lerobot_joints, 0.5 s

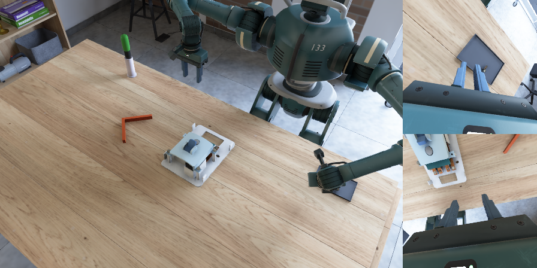R joints 139 75 -122 127 -71 96 49, 329 -310 267, 0 1 -100, 0 -100 -1, 53. L joints 89 53 -113 99 -67 88 -108, 336 263 67, -56 -8 -82, -45 86 23, 18. Torso joints 357. Base. Camera 1104 271 1027, -55 -38 -75, -57 82 0
{"right_j1.pos": 139.2, "right_j2.pos": 75.0, "right_j3.pos": -121.9, "right_j4.pos": 126.7, "right_j5.pos": -71.0, "right_j6.pos": 95.8, "right_j7.pos": 49.5, "right_grip.pos": 48, "left_j1.pos": 89.0, "left_j2.pos": 53.0, "left_j3.pos": -113.2, "left_j4.pos": 98.8, "left_j5.pos": -66.9, "left_j6.pos": 88.3, "left_j7.pos": -107.5, "left_grip.pos": 16, "t1.pos": 356.9, "forward.pos": 0.0, "left.pos": 0.0, "turn_left.pos": 0.0}

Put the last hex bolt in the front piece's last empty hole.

{"right_j1.pos": 140.4, "right_j2.pos": 74.3, "right_j3.pos": -121.3, "right_j4.pos": 125.7, "right_j5.pos": -69.4, "right_j6.pos": 97.1, "right_j7.pos": 49.3, "right_grip.pos": 48, "left_j1.pos": 89.7, "left_j2.pos": 56.3, "left_j3.pos": -114.3, "left_j4.pos": 98.8, "left_j5.pos": -70.7, "left_j6.pos": 95.4, "left_j7.pos": -140.0, "left_grip.pos": 16, "t1.pos": 343.5, "forward.pos": 0.0, "left.pos": -0.1, "turn_left.pos": 0.0}
